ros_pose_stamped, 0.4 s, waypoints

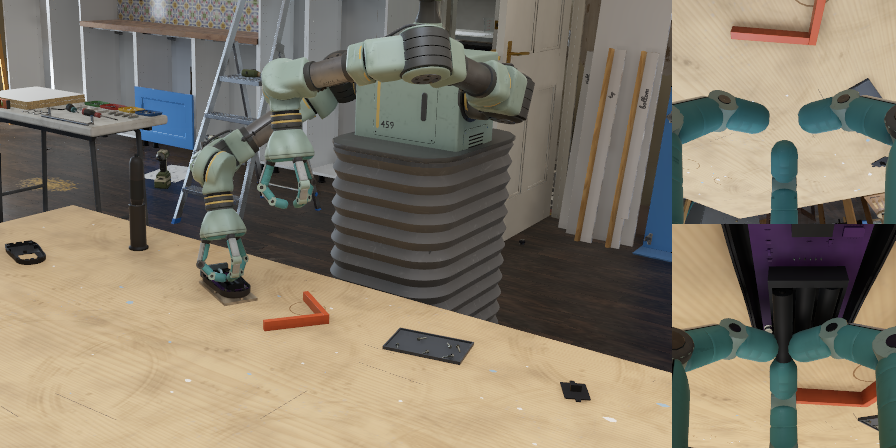R 513 -153 40, 15 31 -94, -59 79 17, 9, tips 0 -13 132, 11 6 132, -10 6 133. L 500 5 227, 10 22 -97, -99 -2 -11, 22, tips 0 19 133, 16 -10 133, -17 -9 133. Base. Camera 1771 1029 689, -77 -56 -29, -59 80 3
right_pose: {position: {x: 0.5131, y: -0.1526, z: 0.0404}, orientation: {x: -0.299, y: 0.938, z: 0.128, w: 0.121}}
right_gripper: {position: 0.0085}
right_thumb: {thumb_x: 0.0000, thumb_y: -0.0128, thumb_z: 0.1320}
right_index: {index_x: 0.0108, index_y: 0.0057, index_z: 0.1317}
right_middle: {middle_x: -0.0104, middle_y: 0.0056, middle_z: 0.1325}
left_pose: {position: {x: 0.4996, y: 0.0049, z: 0.2268}, orientation: {x: -0.712, y: 0.691, z: 0.039, w: 0.113}}
left_gripper: {position: 0.0217}
left_thumb: {thumb_x: 0.0000, thumb_y: 0.0188, thumb_z: 0.1326}
left_index: {index_x: 0.0160, index_y: -0.0097, index_z: 0.1330}
left_middle: {middle_x: -0.0166, middle_y: -0.0093, middle_z: 0.1325}
base: {forward: 0.0000, left: 0.0000, turn_left: 0.000}

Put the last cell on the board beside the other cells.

right_pose: {position: {x: 0.5124, y: -0.1554, z: 0.0373}, orientation: {x: -0.301, y: 0.939, z: 0.119, w: 0.115}}
right_gripper: {position: 0.0000}
right_thumb: {thumb_x: 0.0000, thumb_y: -0.0100, thumb_z: 0.1303}
right_index: {index_x: 0.0078, index_y: 0.0029, index_z: 0.1293}
right_middle: {middle_x: -0.0102, middle_y: 0.0045, middle_z: 0.1323}
left_gripper: {position: 0.0215}
left_thumb: {thumb_x: 0.0000, thumb_y: 0.0188, thumb_z: 0.1325}
left_index: {index_x: 0.0161, index_y: -0.0099, index_z: 0.1330}
left_middle: {middle_x: -0.0166, middle_y: -0.0094, middle_z: 0.1325}
base: {forward: 0.0000, left: 0.0001, turn_left: 0.000}
